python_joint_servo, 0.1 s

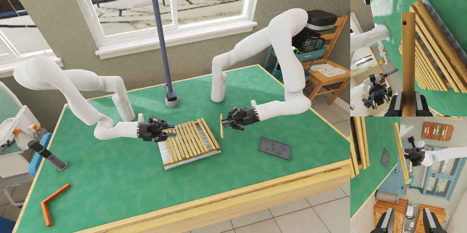R joints -22 50 -20 132 -97 69 101, 449 -72 225, 26 96 -10, -12 13 98, 39. L joints -15 49 7 103 -52 88 -87, 427 210 166, -24 -89 -40, 48 25 -84, 14. Camera 908 -95 795, -69 8 -72, 21 97 -10
right.servo_j([-0.388, 0.878, -0.354, 2.301, -1.689, 1.206, 1.761])
right.gripper.move(0.039)
left.servo_j([-0.256, 0.848, 0.121, 1.792, -0.911, 1.537, -1.527])
left.gripper.move(0.014)

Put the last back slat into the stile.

right.servo_j([-0.399, 0.939, -0.359, 2.271, -1.670, 1.266, 1.926])
right.gripper.move(0.036)
left.servo_j([-0.220, 0.880, 0.063, 1.843, -1.000, 1.533, -1.523])
left.gripper.move(0.000)
